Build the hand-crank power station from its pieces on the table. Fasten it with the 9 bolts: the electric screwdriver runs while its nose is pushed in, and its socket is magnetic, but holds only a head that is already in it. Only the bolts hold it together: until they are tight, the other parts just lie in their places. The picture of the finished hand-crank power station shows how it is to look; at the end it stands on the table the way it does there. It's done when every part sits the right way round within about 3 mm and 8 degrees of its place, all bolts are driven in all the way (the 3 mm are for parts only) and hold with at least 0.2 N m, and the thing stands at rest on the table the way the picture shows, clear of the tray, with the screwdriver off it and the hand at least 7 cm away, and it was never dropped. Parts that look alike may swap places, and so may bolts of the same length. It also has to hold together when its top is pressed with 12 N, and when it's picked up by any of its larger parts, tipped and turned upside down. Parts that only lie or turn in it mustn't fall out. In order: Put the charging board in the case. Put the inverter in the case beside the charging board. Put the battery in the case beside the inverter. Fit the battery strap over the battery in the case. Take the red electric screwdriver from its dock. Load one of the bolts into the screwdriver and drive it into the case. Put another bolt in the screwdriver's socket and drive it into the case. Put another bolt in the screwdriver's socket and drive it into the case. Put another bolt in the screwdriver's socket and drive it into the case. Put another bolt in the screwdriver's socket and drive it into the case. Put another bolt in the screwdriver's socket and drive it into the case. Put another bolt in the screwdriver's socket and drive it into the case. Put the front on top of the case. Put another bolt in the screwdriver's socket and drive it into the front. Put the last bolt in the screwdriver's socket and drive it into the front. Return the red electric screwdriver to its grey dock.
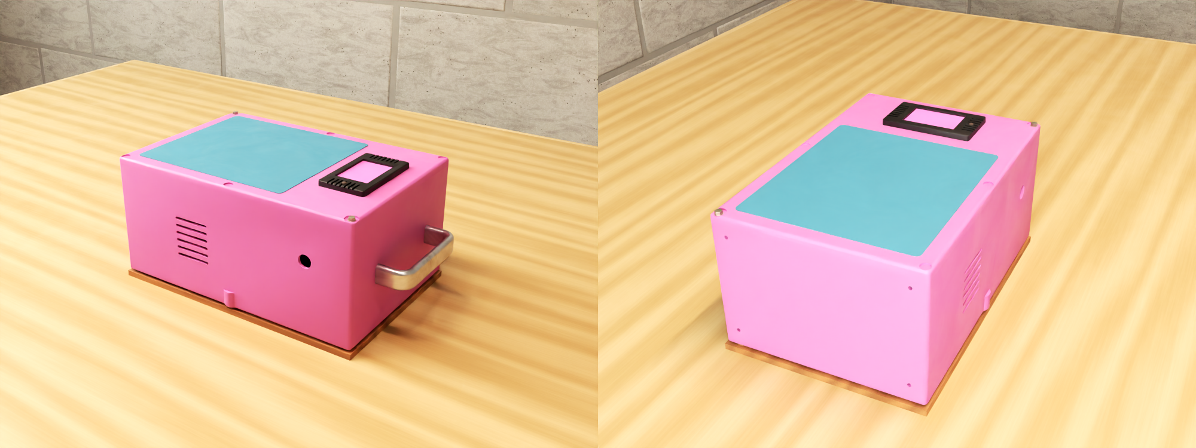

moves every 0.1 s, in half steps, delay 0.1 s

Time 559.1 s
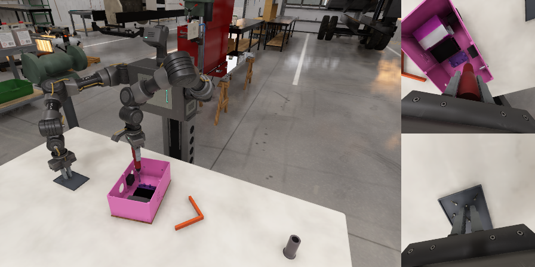C532 R340706467500600500551500586012e323610519 L436661454500600500444500583034e487555448

L500502500
R501502502500500500488
L500502500
R500502500 L500502500
L500502500
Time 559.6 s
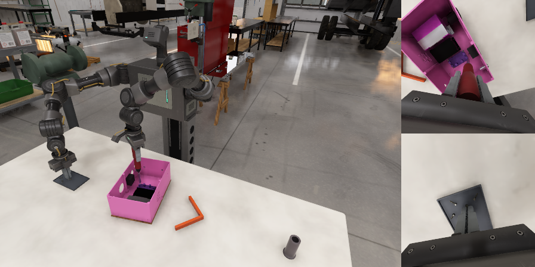C532 R340706467500600500550500586002e323610519 L436662454500600500444500583034e487555448

L500504500
hold
hold
hold
hold
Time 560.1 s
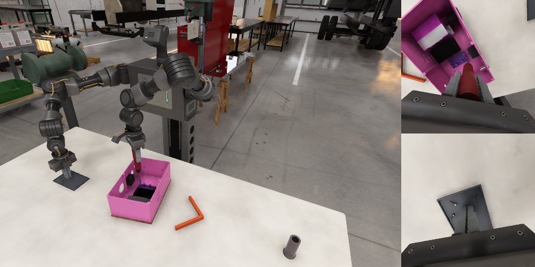C532 R340706467500600500550500586002e323610519 L436663454500600500444500583034e486556447

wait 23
R500500500 L500498500
R500494500 L500500500
R501484498 L501502498
R501474498
R504466501499496498500 L502500501
R508464500495484495500
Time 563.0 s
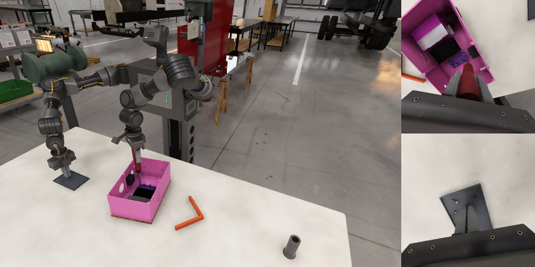C532 R340703467500600500550500586002e323608519 L436663454500600500444500583034e486556447

R519464499491466489500
R534470497484446481500 L500500500
R547476494478428475500
R554480492470418475500e473494538 L499502502
R558482491463414475500 L499504502e496504499
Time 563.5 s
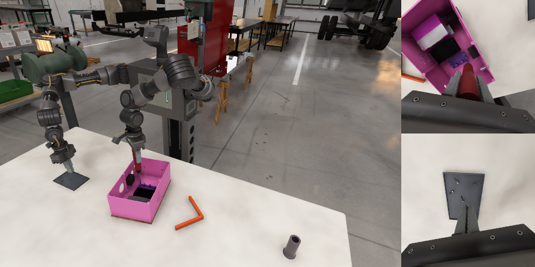C532 R348695466516598490508508599002e318604525 L436663454500600500444500583034e486557447

R562484492455410477500e472508542 L500506500
R564484495448410479500 L500504500e503508503
R564474493441410481500 L502502501
R562476492436416484500 L502506501
R558482493432422485500 L500508500
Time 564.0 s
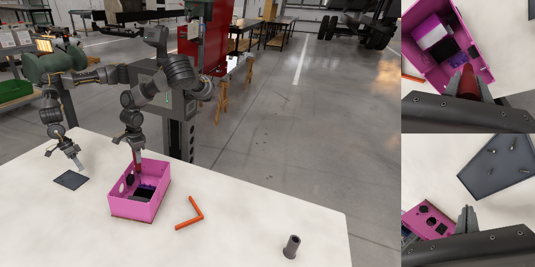C532 R364690464547584475442551564002e311605534 L436664454500600499444500583034e486557447

R557478491427428488500 L500508500
R558480491421432493500 L500506500500500500500
R560480492414436495500
R560478494410442496500
R558476493407448497500
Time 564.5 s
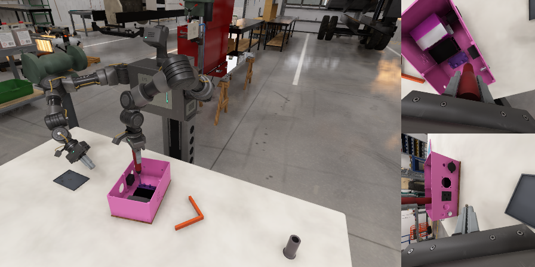C532 R379685462573558463432569475002e308614541 L436665454500600499444501583034e486558447

R555478495407456499500 L500506500
R554480494408464501500
R551482496410472502500e514546496
R543484495423478501500
R532486498442486500500
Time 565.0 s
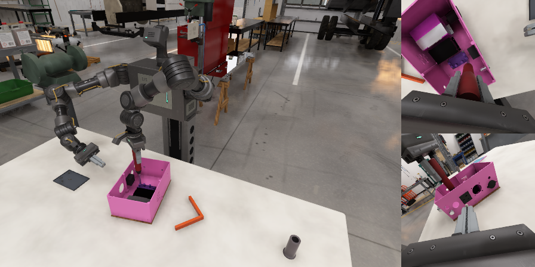C532 R393679461587525457452519414002e310625542 L436665454500600499444501583034e486558447

R519490499465492500500
R508492500
R502494501496500499500 L500506500
hold
R498498499
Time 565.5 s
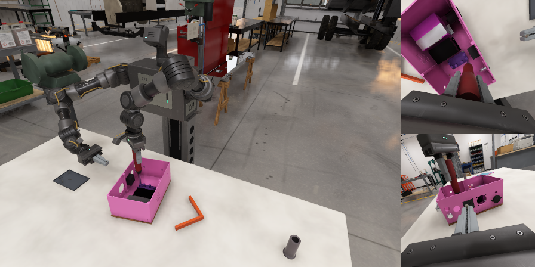C532 R397676461589516457456499410002e312630541 L436665454500600499444501583034e486558447

hold
hold
hold
hold
hold
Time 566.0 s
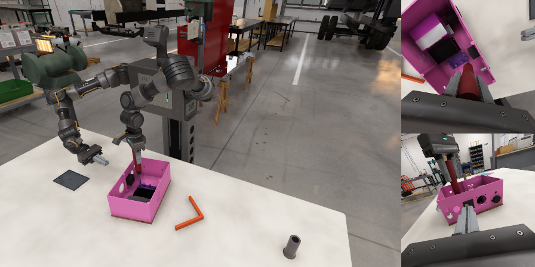C532 R397676461589516457456499410002e312629542 L436665454500600499444501583034e486558447

hold
hold
hold
hold
hold
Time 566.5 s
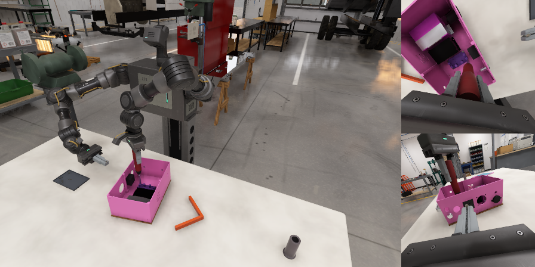C532 R397676461589516457456499410002e312629542 L436665454500600499444501583034e486558447

hold
hold
L500506500
hold
hold
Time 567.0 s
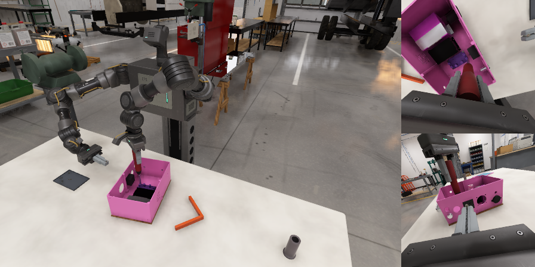C532 R397676461589516457456499410002e312629542 L436665454500600499444501583034e486558446

hold
hold
hold
L501506498
hold
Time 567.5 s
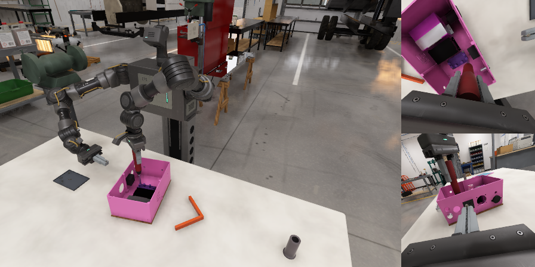C532 R397676461589516457456499410002e312629542 L436665454500600499444501583034e485558446

hold
hold
hold
L501506498
hold
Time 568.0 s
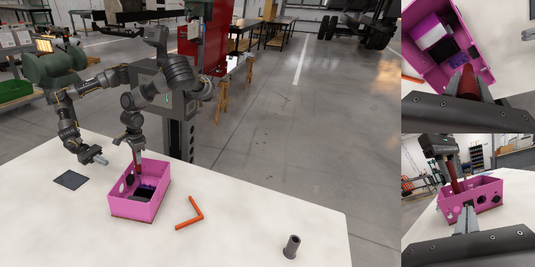C532 R397676461589516457456499410002e312629542 L436666454500600499444500583034e486558446

L500506500
hold
hold
hold
L500506500
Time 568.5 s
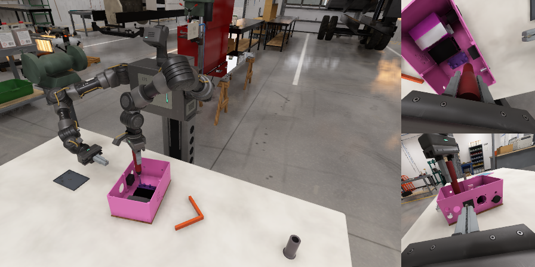C532 R397676461589516457456499410002e312629542 L436666454500600499444500583034e485558446

hold
hold
hold
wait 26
L500504500
L501500498
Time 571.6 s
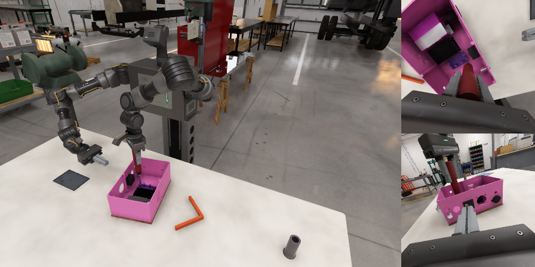C532 R397676461589516457456499410002e312629542 L436666454500600499444501583034e485558446

L500494500
L500490500
L502476501
L502454501
L504434501
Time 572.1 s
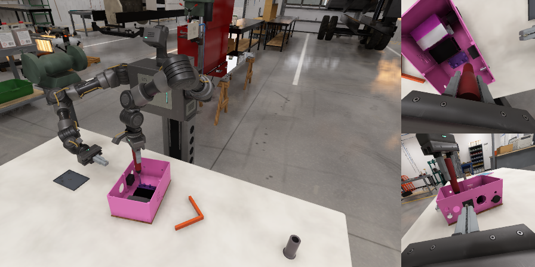C532 R396676460589516457456500410002e312629542 L436662454500600500444500583034e486557447

L501424502
L500418500e524446534
L500414500
L496414501500494500500
L491418504500486500500
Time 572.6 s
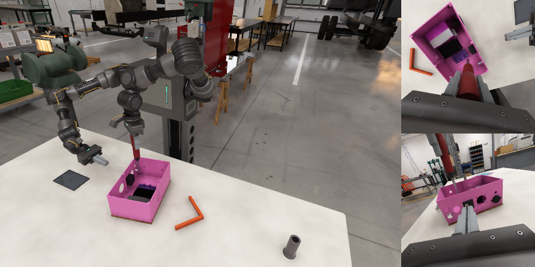C532 R397676461589516457456500410002e312630542 L437642454500600500444500583034e493545454

L480434505500468500500
L465452505500446500500
L448472506500422500500e458496515
L437484509500406500500
L432490514500398500500
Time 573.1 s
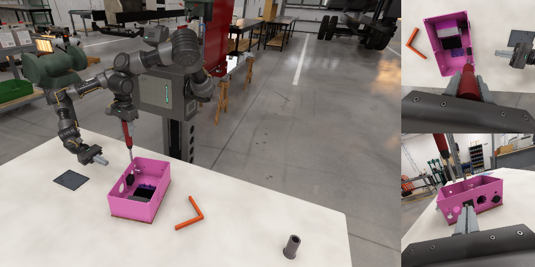C532 R397676461589516457456499410002e312629542 L428629455500600500412500548034e490539460

L429492516501394502500
L432492514501394502500
L436492515500394500500e437520516
L433490517500394500500
L429488517500394500500e433512533
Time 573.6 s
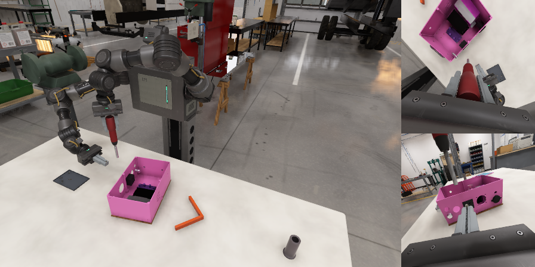C532 R397676460589516457456500410002e312630542 L411627459500600500410500456034e474544462

L436494513500406500500e439510533
L448500508500418500500e448510529
L463506506500438500500e464508523
R502500501 L476506504499458502500
L487506503499476502500
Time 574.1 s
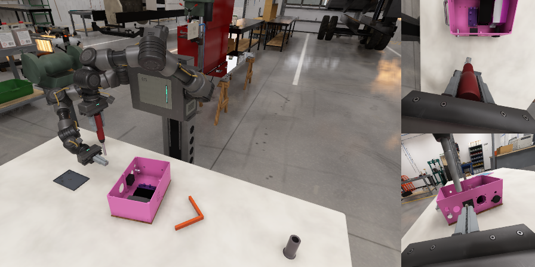C532 R396676461589516457456500410002e312629542 L396627462501600501462501407034e459547469

L495508503
L500510500
hold
L501502498
L502500501
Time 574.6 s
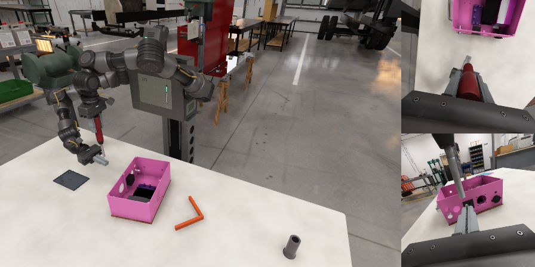C532 R397676461589516457456500410002e312629542 L395629463500600501469501405034e458549469

hold
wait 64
R499498502
R498492501 L500496500
R495486503
R494482507 L499496502
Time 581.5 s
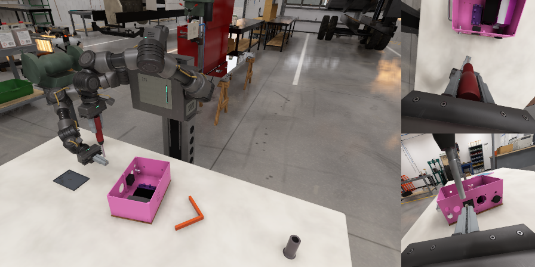C532 R396676461589516457456500410002e311629542 L395630463500600501469501405034e458549469

R494480507
R496482505
R498488501
R500492500
R502494501
